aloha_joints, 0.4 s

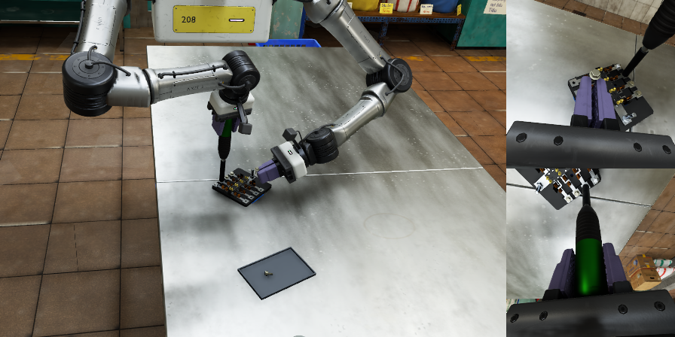R joints 73 14 -95 120 87 -91 87, 282 8 185, -26 -10 -96, 34 -94 1, 31. L joints 15 51 -58 114 -76 25 -72, 343 101 73, 16 -92 -37, -98 -17 0, 4. Torso joints 375. Base. Camera 1389 -206 867, -79 21 -58, 20 98 9
[0.261, 0.886, -1.019, 1.991, -1.334, 0.438, -1.255, 0.04, 1.268, 0.245, -1.665, 2.101, 1.514, -1.595, 1.523, 0.33, 0.375, 0.000, 0.000, 0.000]

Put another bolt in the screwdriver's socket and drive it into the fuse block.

[0.270, 0.830, -1.113, 2.013, -1.524, 0.354, -1.110, 0.00, 1.263, 0.246, -1.671, 2.100, 1.499, -1.589, 1.522, 0.00, 0.374, 0.000, 0.000, 0.000]
